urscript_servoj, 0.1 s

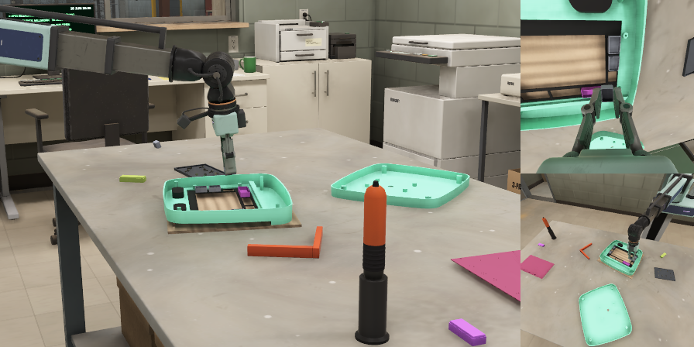R joints 24 82 105 105 9 -77 -12, 683 -249 83, 14 12 -98, 23 96 15, 19. Torso joints 675. Base. Camera 70 -1856 473, 38 89 -23, 92 -40 -1
servoj([0.4249, 1.4230, 0.105, 0.105, 0.1524, -1.3479, -0.2148])
rq_move(204)
set_torso([0.675])
set_base([0.000, 0.000, 0.0000])

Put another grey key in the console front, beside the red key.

servoj([0.4014, 1.3943, 0.104, 0.104, 0.1644, -1.3124, -0.1772])
rq_move(213)
